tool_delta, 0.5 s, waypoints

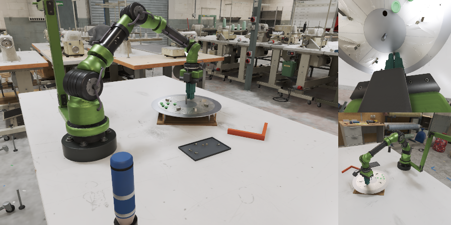R 102 331 1097, 0 100 0, -85 0 53, 6. Camera 401, 0 35 94, 100 -1 0

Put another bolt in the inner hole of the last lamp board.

R499500504500500500494
